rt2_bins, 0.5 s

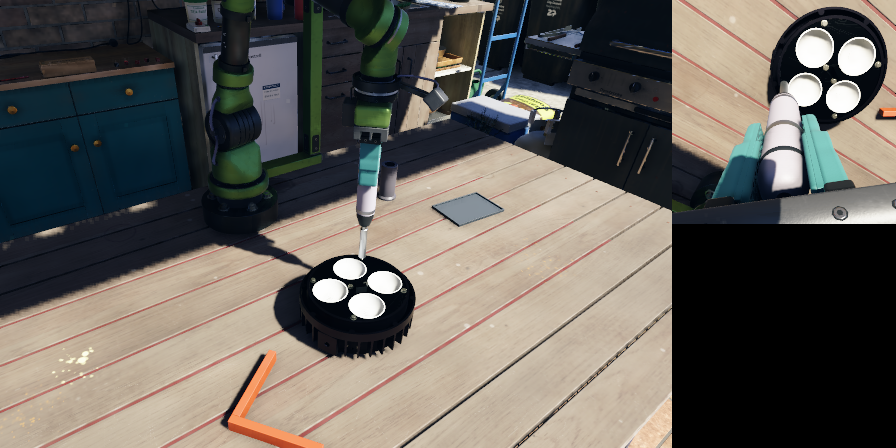R 360 60 248, 0 0 -100, 70 -71 0, 32. Camera 861 -393 590, -66 51 -55, 59 80 4

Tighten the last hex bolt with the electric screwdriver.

0 128 127 127 128 128 128 254
